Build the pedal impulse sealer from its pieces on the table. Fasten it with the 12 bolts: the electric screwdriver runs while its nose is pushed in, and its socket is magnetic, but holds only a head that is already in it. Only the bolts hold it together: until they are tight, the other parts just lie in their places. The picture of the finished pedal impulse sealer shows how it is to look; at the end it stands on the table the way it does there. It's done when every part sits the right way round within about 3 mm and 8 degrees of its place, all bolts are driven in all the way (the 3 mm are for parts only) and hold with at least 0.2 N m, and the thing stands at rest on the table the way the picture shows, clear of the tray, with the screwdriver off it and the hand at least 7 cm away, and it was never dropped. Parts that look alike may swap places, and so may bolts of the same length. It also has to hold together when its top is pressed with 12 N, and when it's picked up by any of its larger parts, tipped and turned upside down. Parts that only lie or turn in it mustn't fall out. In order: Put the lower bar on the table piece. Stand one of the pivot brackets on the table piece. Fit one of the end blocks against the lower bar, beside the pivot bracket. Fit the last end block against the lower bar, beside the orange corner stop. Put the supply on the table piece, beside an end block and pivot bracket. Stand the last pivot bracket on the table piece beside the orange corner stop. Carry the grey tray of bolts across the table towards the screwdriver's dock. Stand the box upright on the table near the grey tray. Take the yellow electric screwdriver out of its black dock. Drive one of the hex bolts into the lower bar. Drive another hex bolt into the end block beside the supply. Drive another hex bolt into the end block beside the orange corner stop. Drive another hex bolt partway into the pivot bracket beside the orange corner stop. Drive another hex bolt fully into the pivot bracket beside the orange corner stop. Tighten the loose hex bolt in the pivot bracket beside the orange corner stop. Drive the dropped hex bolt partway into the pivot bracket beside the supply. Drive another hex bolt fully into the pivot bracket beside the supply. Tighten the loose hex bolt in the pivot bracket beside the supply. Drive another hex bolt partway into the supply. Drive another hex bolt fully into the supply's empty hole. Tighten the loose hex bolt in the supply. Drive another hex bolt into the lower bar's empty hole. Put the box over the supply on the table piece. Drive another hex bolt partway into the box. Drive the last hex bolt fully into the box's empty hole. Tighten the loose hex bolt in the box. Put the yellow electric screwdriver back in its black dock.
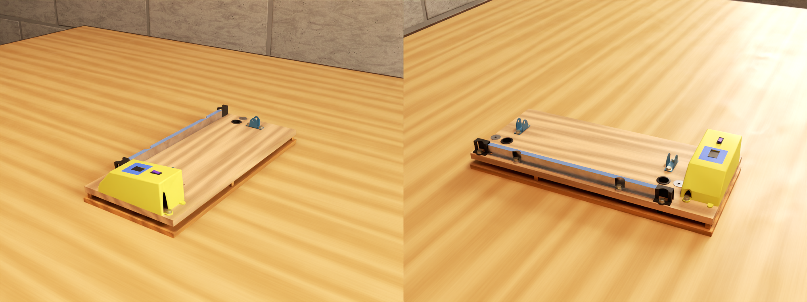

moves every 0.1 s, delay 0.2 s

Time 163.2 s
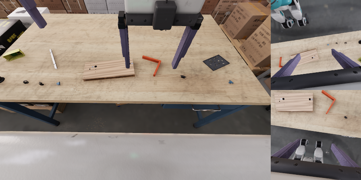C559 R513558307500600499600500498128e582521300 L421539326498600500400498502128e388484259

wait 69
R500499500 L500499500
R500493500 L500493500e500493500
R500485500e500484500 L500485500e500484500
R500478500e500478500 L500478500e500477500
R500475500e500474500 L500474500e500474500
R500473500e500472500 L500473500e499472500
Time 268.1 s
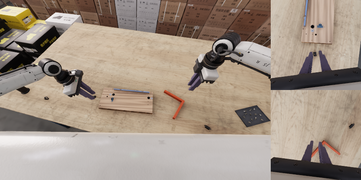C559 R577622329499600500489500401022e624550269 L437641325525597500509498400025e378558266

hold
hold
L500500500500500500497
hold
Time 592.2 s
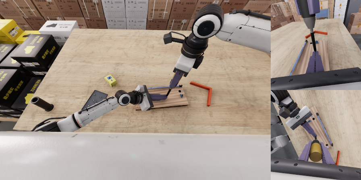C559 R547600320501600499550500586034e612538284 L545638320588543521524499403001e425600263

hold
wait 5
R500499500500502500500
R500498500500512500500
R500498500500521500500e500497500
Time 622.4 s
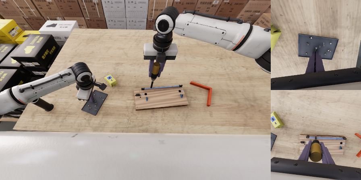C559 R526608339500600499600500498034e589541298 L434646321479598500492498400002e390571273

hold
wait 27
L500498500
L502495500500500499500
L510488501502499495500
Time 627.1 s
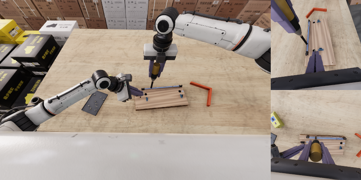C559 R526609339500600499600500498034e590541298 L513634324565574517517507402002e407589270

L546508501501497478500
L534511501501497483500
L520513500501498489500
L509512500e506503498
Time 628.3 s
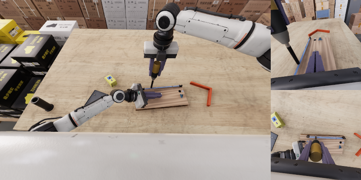C559 R526605338500600499600500498034e590540298 L538640325588542521524499403002e422599263

R507479494500495500500 L499497499
R514479486500491500500 L500494499
R521481478500488500500 L500494500
R524490475500487500500 L500496500
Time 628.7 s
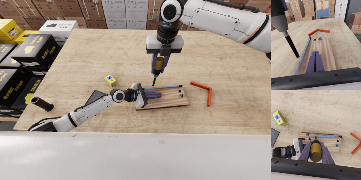C559 R529598336500600499600500504034e592537297 L538639325588543521524499403002e422599263

R522500476499487500500
R515505483499491499500
R508506492499495499500
R503504497
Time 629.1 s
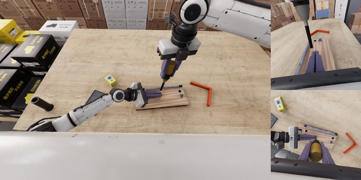C559 R538595326500600499597500522034e604536291 L538638325588543521524499403002e421599263

hold
hold
hold
hold
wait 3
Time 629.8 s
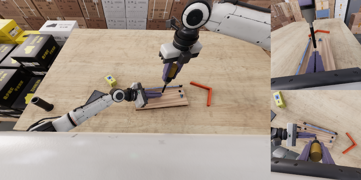C559 R540597325500600499597500525034e606537290 L538638325588543521524499403002e421599263

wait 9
R500501500
R499504500e501499499
R499506500 Le500500501
R500506500e501501499
R500505499 Le499503501
R500501500e501499500
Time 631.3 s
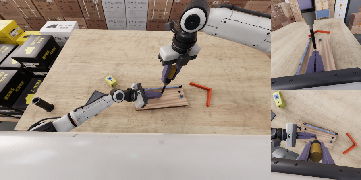C559 R539599325500600499597500525034e605538290 L538639325588543521524499403002e422599263

R500501500
hold
hold
hold
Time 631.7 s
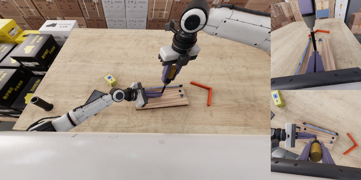C559 R540599325500600499597500525034e606537290 L538637325588543521524499403002e421599263

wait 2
R500499499500498500500
R500499499501488500500
R500499500501478500500
R500499500500475500500
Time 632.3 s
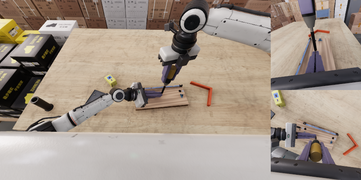C559 R540599324501600499596500529034e606537290 L538637325588543521524499403002e421599263

R500499500500474500500
R500500500500474500500
R500500500500476500500e500497500
R500500500500485500500
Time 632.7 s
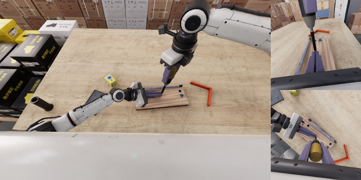C559 R540599325501600500577500564034e606537290 L538637325588543521524499403002e421599263

hold
hold
R500499500
hold
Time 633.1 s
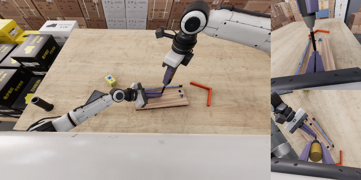C559 R540600325501600500564500577034e606537289 L538638325588543521524499403002e421599263

R500499500500494500500
R500500500500483500500
R500500500500476500500
R500500500500474500500
R500499500500474500500 L500500500500500500504
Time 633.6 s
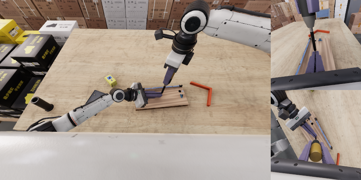C559 R540600325500600500550500586034e606537289 L538638325588543521524499403002e421599263

R500499500500474500500
R499499500500480500500
R500499500500491500500
hold
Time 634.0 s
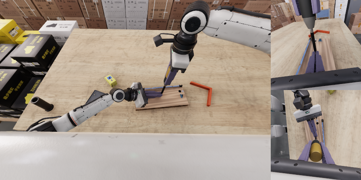C559 R540600325500600500513500599034e606537289 L538638325588543521524499403002e421599263

hold
hold
hold
hold
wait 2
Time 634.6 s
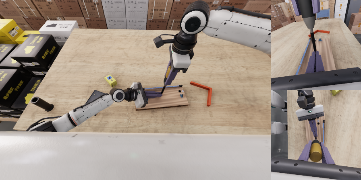C559 R540600325500600499509500600034e606537289 L538638325588543521524499403001e421599263

hold
R500498500501502499500
R500498499501511499500e500496500
R500499500500521500500 Le500500500
R500499500500524500500e500499500
R500499500500522500500 Le499502500
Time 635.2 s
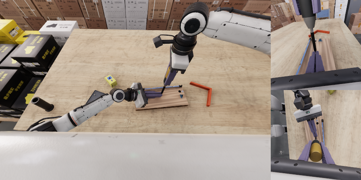C559 R540601325501600500521499598034e606538289 L538638325588543521524499403002e422599263

R500498500500513500500
hold
hold
hold
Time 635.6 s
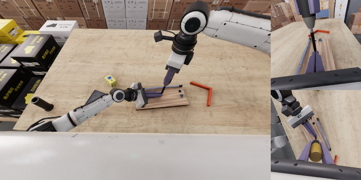C559 R540600325500600500546500589034e606538289 L538638325588543521524500403001e421599263

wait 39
L500500500500500500514
L500500500500500500508
hold
hold
hold
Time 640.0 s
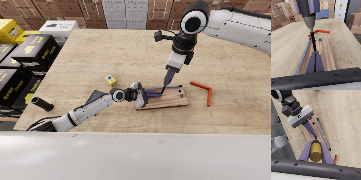C559 R540600325500600500545500589034e606538289 L538638325588543521524499403001e421599263

hold
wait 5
R500497500 L498499499
R500494500 L495498499
R500492500 L490495498501500502500
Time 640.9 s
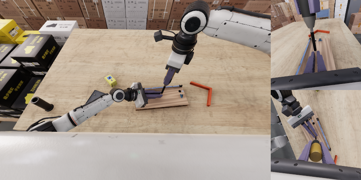C559 R540600325501600500545500589034e606537289 L538638325588543521524499403009e421599263

R500491499 L484492497501501504500
R496492502500498500500 L476489496502502508500
R490496506500495500500e490495507 L468487497504504514500
R479499511500490499500 L459489498506505520500
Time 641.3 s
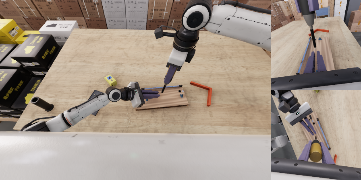C559 R540597325500600500545500589034e606536289 L532635324586547521523502403009e417598263

R470501516500485499500 L453491499506506523500
R463502520500483500500 L450495499505507522500
R460503521501482501500 L448500498504508521500e475475512
R464506519501484500500 L447503498503508521500
